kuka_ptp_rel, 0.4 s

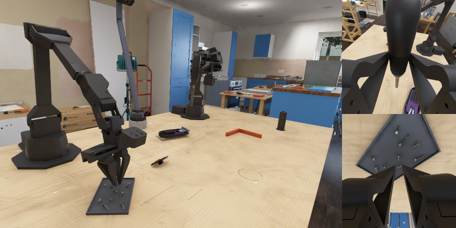R joints 7 6 121 0 41 1, 432 -424 42, 21 2 -98, -10 99 0, 13. L joints 43 7 88 67 45 108, 359 9 325, 5 -94 -34, -99 -8 8, 32. Camera 836 -689 337, -64 74 -23, 75 66 4

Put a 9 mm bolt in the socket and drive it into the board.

R: PTP_REL {A1 -0.03, A2 1.16, A3 0.93, A4 0.46, A5 -1.58, A6 -2.09}
R: GRIP(7.6)
L: GRIP(27.1)
